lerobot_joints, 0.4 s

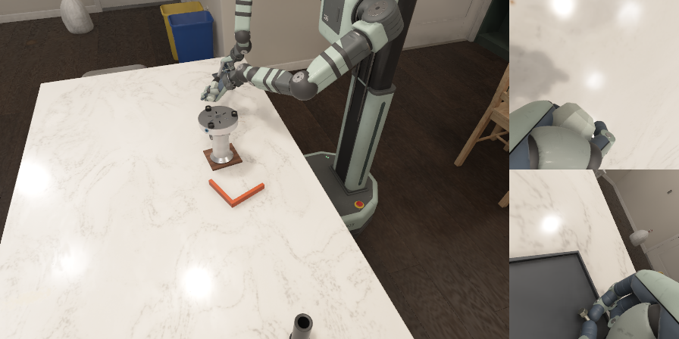R joints 100 19 11 102 44 29 48, 435 -377 759, -3 -6 -100, 55 -83 4, 0, tips 15 32 89, 16 46 90, 5 38 52, -8 36 47. L joints 56 10 93 76 3 48 86, 618 -77 870, 95 -29 7, -3 13 99, 0, tips 31 -53 86, 16 -31 65, 5 -27 62, -8 -23 59. Torso joints 760. Base. Camera 745 1123 1613, -20 -68 -70, -96 29 -1
{"right_j1.pos": 99.9, "right_j2.pos": 18.9, "right_j3.pos": 10.7, "right_j4.pos": 102.2, "right_j5.pos": 44.1, "right_j6.pos": 29.4, "right_j7.pos": 48.1, "right_grip.pos": 0, "right_thumb_x.pos": 14.5, "right_thumb_y.pos": 32.2, "right_thumb_z.pos": 89.3, "right_index_x.pos": 15.7, "right_index_y.pos": 46.2, "right_index_z.pos": 90.4, "right_middle_x.pos": 5.2, "right_middle_y.pos": 38.0, "right_middle_z.pos": 52.4, "right_ring_x.pos": -8.4, "right_ring_y.pos": 36.2, "right_ring_z.pos": 46.9, "left_j1.pos": 56.2, "left_j2.pos": 9.6, "left_j3.pos": 92.6, "left_j4.pos": 76.1, "left_j5.pos": 3.1, "left_j6.pos": 48.4, "left_j7.pos": 85.8, "left_grip.pos": 0, "left_thumb_x.pos": 31.2, "left_thumb_y.pos": -52.6, "left_thumb_z.pos": 86.1, "left_index_x.pos": 16.3, "left_index_y.pos": -30.8, "left_index_z.pos": 65.4, "left_middle_x.pos": 4.6, "left_middle_y.pos": -26.8, "left_middle_z.pos": 62.1, "left_ring_x.pos": -7.7, "left_ring_y.pos": -23.4, "left_ring_z.pos": 58.9, "t1.pos": 759.6, "forward.pos": 0.0, "left.pos": 0.0, "turn_left.pos": 0.0}

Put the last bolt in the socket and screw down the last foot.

{"right_j1.pos": 99.7, "right_j2.pos": 18.9, "right_j3.pos": 10.6, "right_j4.pos": 102.0, "right_j5.pos": 43.6, "right_j6.pos": 29.4, "right_j7.pos": 47.7, "right_grip.pos": 14, "right_thumb_x.pos": 14.5, "right_thumb_y.pos": 22.4, "right_thumb_z.pos": 91.1, "right_index_x.pos": 13.5, "right_index_y.pos": 56.3, "right_index_z.pos": 92.3, "right_middle_x.pos": 5.2, "right_middle_y.pos": 38.0, "right_middle_z.pos": 58.6, "right_ring_x.pos": -8.4, "right_ring_y.pos": 34.0, "right_ring_z.pos": 53.2, "left_j1.pos": 56.1, "left_j2.pos": 9.6, "left_j3.pos": 93.2, "left_j4.pos": 76.2, "left_j5.pos": 3.9, "left_j6.pos": 48.5, "left_j7.pos": 86.1, "left_grip.pos": 0, "left_thumb_x.pos": 28.7, "left_thumb_y.pos": -62.8, "left_thumb_z.pos": 80.6, "left_index_x.pos": 17.3, "left_index_y.pos": -36.8, "left_index_z.pos": 42.4, "left_middle_x.pos": 4.9, "left_middle_y.pos": -38.0, "left_middle_z.pos": 44.3, "left_ring_x.pos": -7.7, "left_ring_y.pos": -34.4, "left_ring_z.pos": 40.9, "t1.pos": 759.6, "forward.pos": 0.0, "left.pos": 0.0, "turn_left.pos": 0.0}
